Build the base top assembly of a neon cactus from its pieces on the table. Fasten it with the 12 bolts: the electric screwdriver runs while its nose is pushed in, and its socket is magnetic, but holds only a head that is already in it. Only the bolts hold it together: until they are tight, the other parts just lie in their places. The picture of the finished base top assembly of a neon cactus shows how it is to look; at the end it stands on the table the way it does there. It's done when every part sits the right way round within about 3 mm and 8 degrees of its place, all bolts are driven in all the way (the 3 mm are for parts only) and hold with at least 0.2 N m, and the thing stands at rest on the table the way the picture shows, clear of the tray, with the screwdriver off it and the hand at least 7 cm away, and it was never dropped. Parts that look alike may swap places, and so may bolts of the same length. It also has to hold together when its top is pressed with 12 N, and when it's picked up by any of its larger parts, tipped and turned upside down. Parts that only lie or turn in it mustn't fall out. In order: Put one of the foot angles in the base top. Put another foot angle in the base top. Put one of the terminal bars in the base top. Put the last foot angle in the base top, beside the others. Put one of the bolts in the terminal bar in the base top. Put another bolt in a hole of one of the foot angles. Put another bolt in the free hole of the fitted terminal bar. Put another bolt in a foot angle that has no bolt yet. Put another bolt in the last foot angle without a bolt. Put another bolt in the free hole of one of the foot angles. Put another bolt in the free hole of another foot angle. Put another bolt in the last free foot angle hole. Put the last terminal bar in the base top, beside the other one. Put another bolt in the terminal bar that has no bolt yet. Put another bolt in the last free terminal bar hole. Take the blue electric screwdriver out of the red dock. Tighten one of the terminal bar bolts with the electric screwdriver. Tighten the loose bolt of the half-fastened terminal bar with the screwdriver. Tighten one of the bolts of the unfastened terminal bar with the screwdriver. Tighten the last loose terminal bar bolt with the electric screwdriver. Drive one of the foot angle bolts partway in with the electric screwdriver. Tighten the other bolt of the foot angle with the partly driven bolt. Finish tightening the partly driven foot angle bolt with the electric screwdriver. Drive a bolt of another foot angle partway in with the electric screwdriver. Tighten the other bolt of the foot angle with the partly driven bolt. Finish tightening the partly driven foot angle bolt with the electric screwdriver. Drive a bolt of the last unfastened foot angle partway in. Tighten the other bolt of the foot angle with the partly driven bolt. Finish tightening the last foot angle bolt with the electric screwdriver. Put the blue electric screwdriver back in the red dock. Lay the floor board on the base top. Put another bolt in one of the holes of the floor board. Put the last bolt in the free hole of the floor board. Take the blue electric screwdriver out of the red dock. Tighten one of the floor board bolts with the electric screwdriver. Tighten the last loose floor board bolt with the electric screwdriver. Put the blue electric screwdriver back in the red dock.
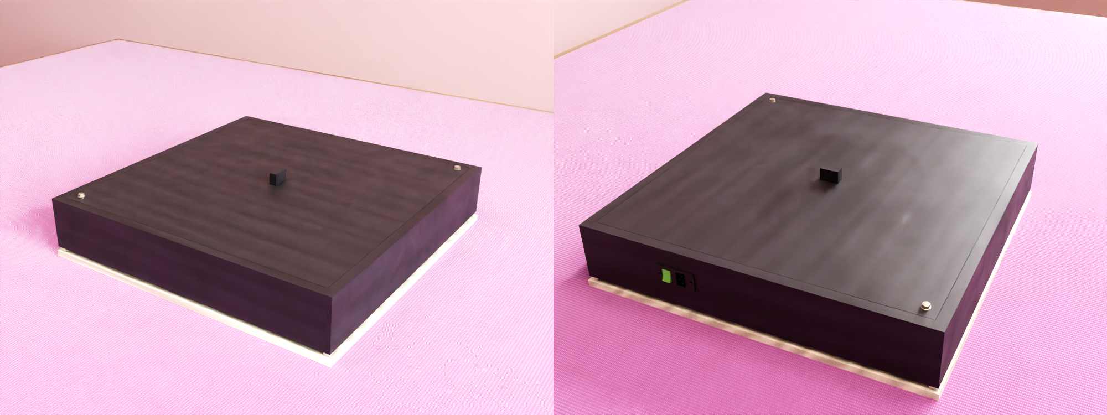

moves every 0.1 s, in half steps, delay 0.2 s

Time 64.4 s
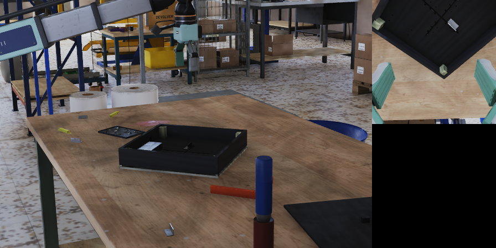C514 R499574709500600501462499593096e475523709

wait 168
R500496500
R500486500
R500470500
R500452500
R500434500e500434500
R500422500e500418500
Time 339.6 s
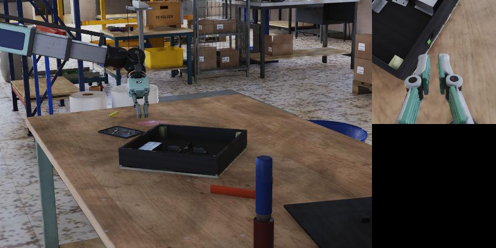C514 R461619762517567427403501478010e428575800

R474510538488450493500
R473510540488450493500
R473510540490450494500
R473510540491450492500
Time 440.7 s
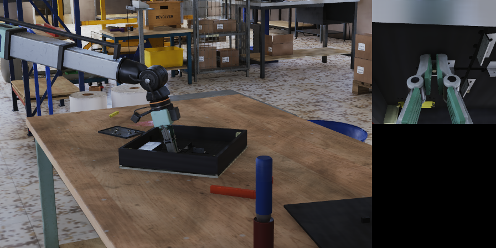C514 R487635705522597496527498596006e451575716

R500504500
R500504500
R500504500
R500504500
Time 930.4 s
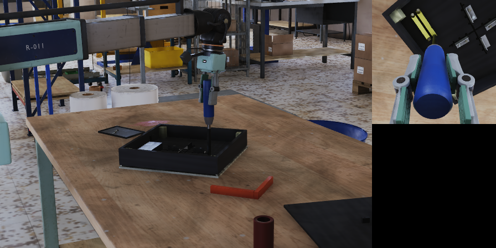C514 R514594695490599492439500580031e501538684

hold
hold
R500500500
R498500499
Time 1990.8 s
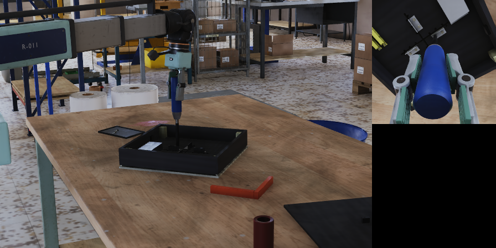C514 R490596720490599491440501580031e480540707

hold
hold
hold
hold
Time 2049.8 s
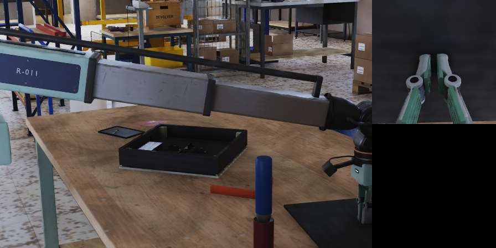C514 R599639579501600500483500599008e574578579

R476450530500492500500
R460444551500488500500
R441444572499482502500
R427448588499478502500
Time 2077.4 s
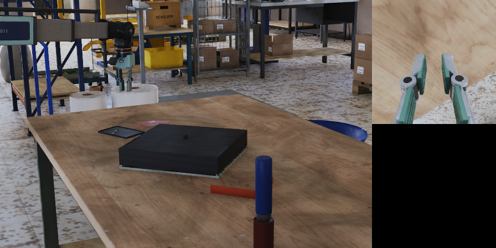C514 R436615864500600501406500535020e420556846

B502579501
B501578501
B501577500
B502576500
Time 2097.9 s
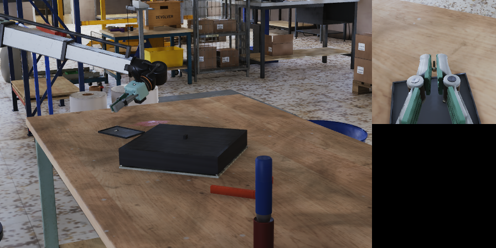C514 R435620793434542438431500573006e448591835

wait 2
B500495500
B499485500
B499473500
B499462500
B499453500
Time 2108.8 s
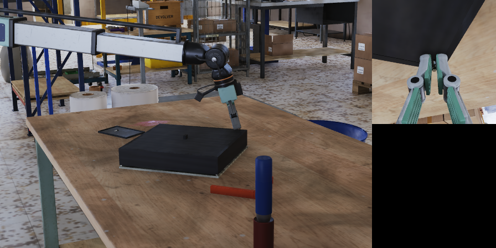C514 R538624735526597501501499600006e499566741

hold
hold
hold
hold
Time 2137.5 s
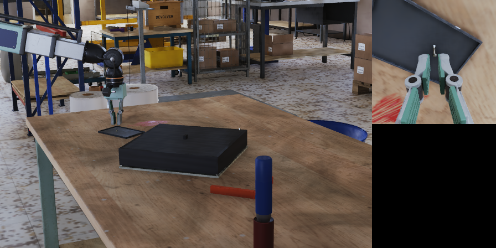C514 R434634799499600496401500517010e410571801

R501498503457502508500
R501498503454502508500
R501496503452500507500
R501496503452500507500
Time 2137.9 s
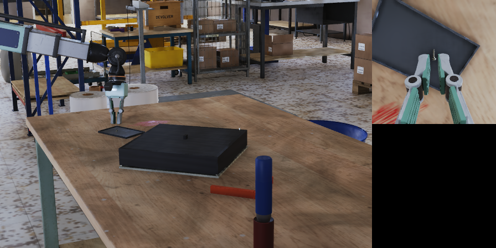C514 R434634799495597477402500518010e412572809

R501496503452500507500
R501498503452500507500
R502500504451500509500
R502500504453502510500
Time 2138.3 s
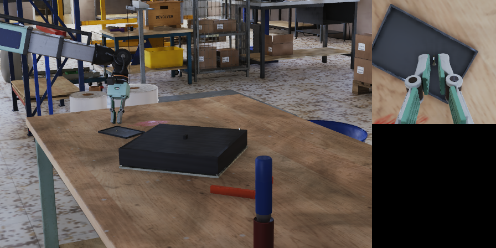C514 R434633799492588453402500518010e414576821

R502500504453502510500
R500500504454502508500
R500500504452500507500
R500500504454500508500
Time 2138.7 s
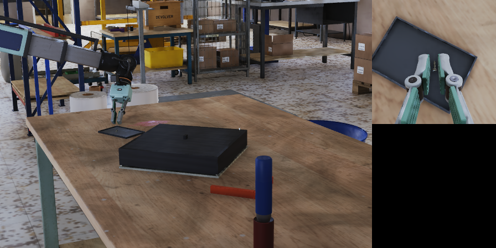C514 R434633799488575435402500518010e418583831

R501502503456500509500
R502502505459502507500
R502504505467502506500
R501508503475500504500
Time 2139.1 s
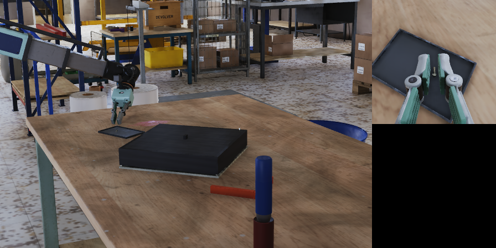C514 R434633800484554418402500519010e420593840

R502510501485500503500
R500514500492500502500
R500514500
R500512500
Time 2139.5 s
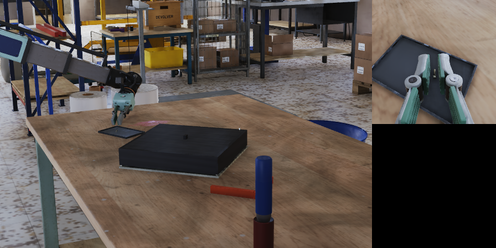C514 R434634800483543411402500519010e422601844

hold
hold
hold
hold
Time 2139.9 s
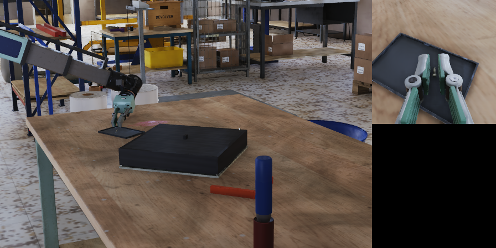C514 R434636800482542411402500519010e422603844

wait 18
R502504501
R502510501
R502514501
R501516503
R499516502
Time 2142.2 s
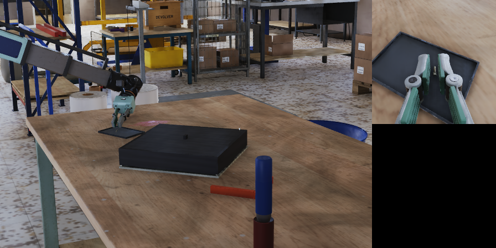C514 R435637800482542411402500519010e422603844

R499516502
R500514500
hold
R500506500
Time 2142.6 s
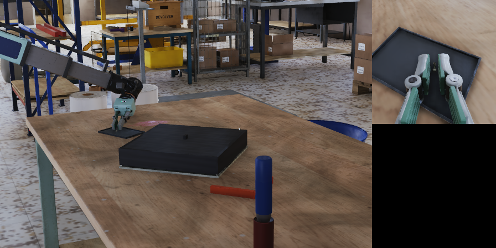C514 R435639801482542411402500519010e423606845

hold
R500504500
R500500500
hold
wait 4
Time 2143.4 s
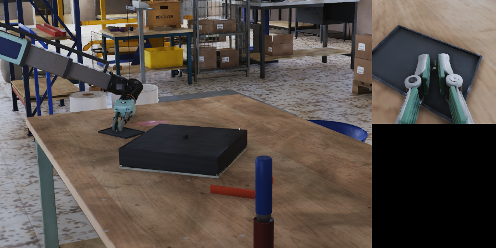C514 R435640801482542411402500519010e423607845

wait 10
R500500500500500500490
hold
hold
hold
hold
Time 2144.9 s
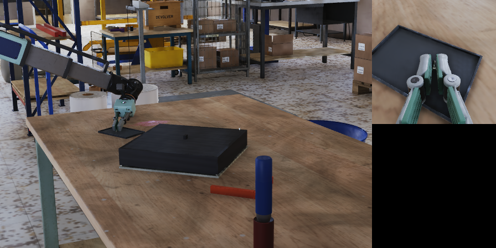C514 R435640801482542411402500519006e423607845

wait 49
R500498500
R500492500
R500482500
R500472500
R501458498503502499500
R505442491505508498500
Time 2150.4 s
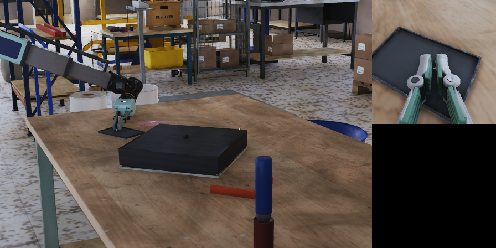C514 R435639801482542411402500519006e423606845

R508430486513514498500
R511430481519524495500
R513436477526530491500
R515446474528536491500
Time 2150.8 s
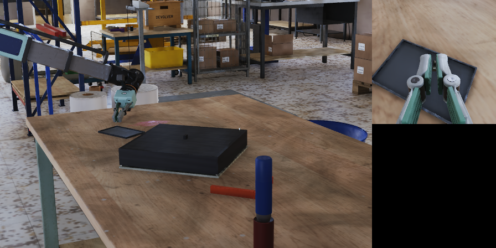C514 R435630800479545413403500523006e424598843

R518456473529538489500
R517462470528540486500
R518468469527538485500
R517474466525540484500
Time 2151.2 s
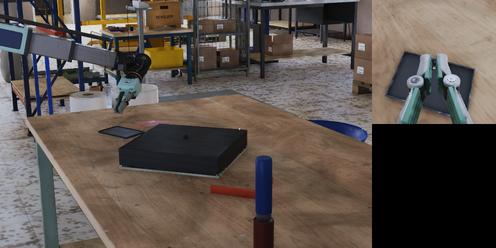C514 R438622796467559426409500541006e432584834

R517476466526540483500
R517480466524540482500
R515478465523540481500
R515480465523540481500
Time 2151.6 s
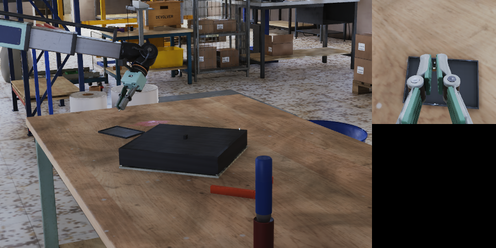C514 R440618791458571443419500559006e439574822

R515480465521540480500
R517480466519540479500
R518482464517542478500
R519484462516542477500
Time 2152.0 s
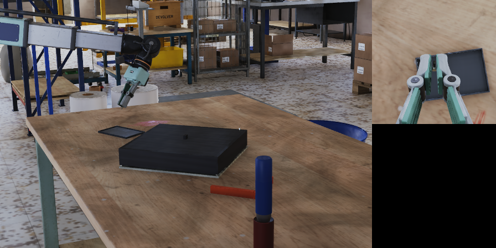C514 R442615786456580459432500573006e442566809

R517486461514542476500
R516488463513538477500
R514488467509534480500
R510492474507528483500
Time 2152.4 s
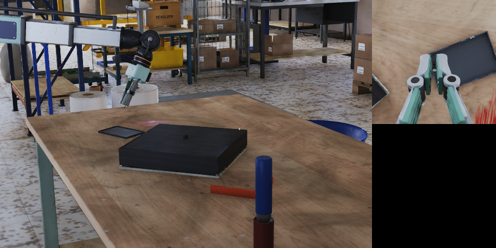C514 R445612780460589477452500588006e443560796

R506494481504520489500
hold
hold
hold
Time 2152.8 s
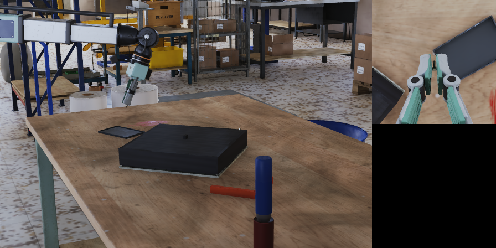C514 R447611776465593486465500594006e442556787

hold
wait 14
R501500498501502498500
R503500495502508497500
R506498490501514494500
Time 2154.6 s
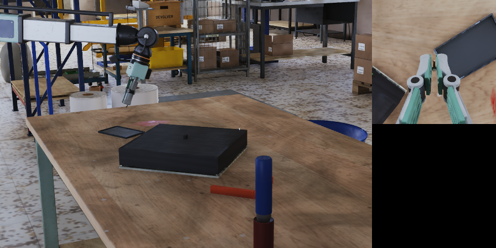C514 R447610775465593487466501594006e442555786

R508496482503520490500
R512494475503528486500
R512492467504534481500
R514492462504540477500
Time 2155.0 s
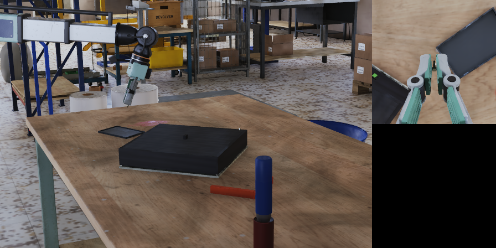C514 R448610774468594490473501596006e442555783

R515492458502544476500
R516492456502544476500
R515490453499546477500
R515490453498546478500
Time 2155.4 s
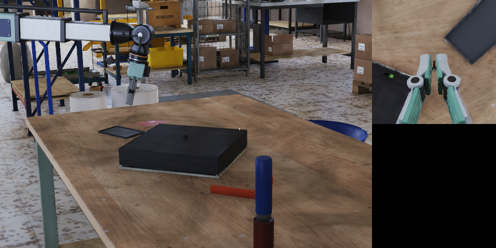C514 R450609768477597498494501600006e439552775

R514492451496546479500
R515492449496546479500
R514492446495546481500
R514492446495548481500
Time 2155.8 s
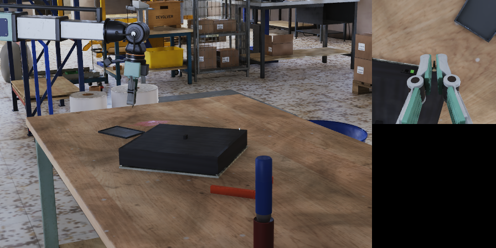C514 R452608761488599501518501598006e435550767

R513494448494548483500
R513494448491548483500
R512494447490548485500
R510494446489548487500
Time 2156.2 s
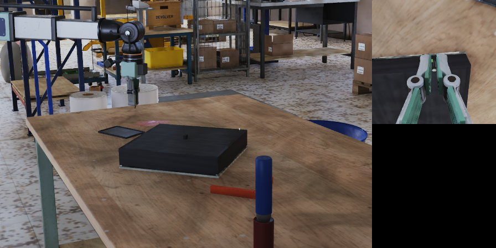C514 R454607753498600500542501591006e432549760

R508496445491548488500
R506496444491548488500
R506498444490548490500
R506498444489548491500
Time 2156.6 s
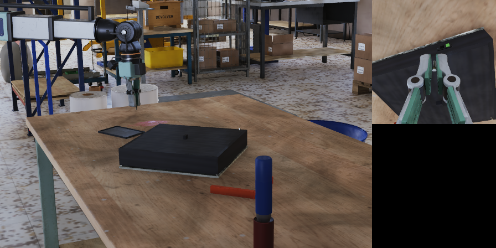C514 R456606744504600494564502577006e430548756

R506500444491550492500
R506500444490550494500
R504502445490550494500
R502502444490550497500
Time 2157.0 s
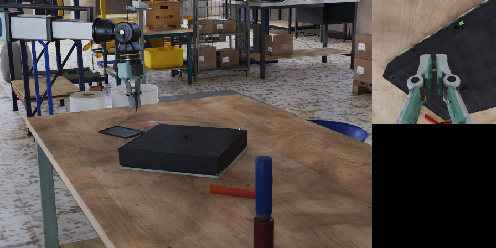C514 R457606736507599488582502558006e429548751

R500504443490550497500
R500504440492550498500
R500506440492550498500
R500506440492550498500
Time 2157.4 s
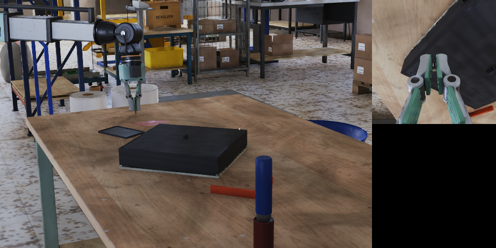C514 R457606729505598482593502537006e431549747

R500506443494550499500
R499508442493550501500
R499508442495550502500
R497512441495550502500
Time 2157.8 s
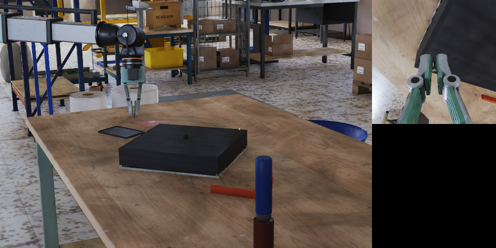C514 R457607718500597477600502508006e434550741

R497514441497550501500
R495518440497552501500
R493522439497552501500
R494530441497550501500
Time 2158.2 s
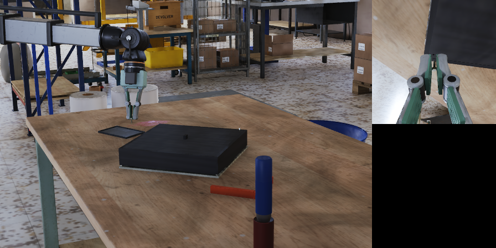C514 R457608711493597476599503484006e438552734

R494542446499546502500
R495550456500538500500
R496552470
R499548486500512500500
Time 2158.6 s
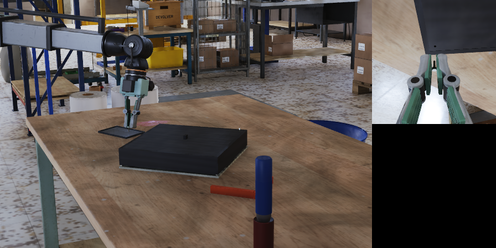C514 R456612702487597478591503459006e441556725

R498538495
R499526497
R498516499
R497512501
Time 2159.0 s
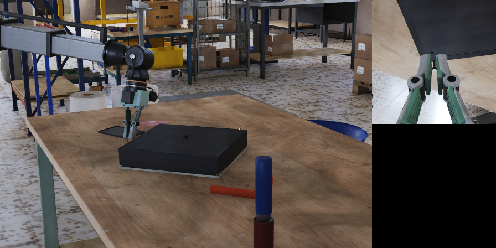C514 R455621698484597480586503449006e442562721

hold
hold
hold
R500500500
